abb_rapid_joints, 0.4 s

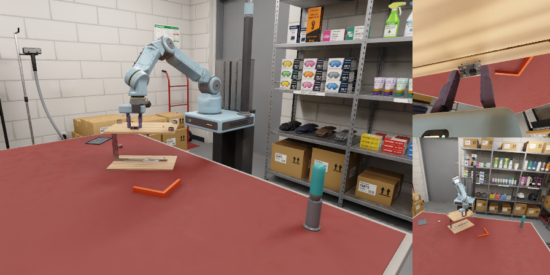R joints -2 56 32 73 -48 64 -26, 669 203 203, 5 4 -100, -72 69 0, 36. Torso joints 587. Base. Camera 1219 1221 450, -66 -71 -26, -73 68 1
MoveAbsJ [-1.6,56.4,31.7,73.4,-47.9,64.2,-26.4], vmax, fine, tool0;
g_MoveTo 36.4;
Set_torso [587.0];
Set_base [0.0,0.0,0.0];

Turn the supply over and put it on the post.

MoveAbsJ [-1.7,56.7,31.5,73.8,-47.9,63.4,-25.8], vmax, fine, tool0;
g_MoveTo 30.6;
Set_base [0.0,0.2,0.0];
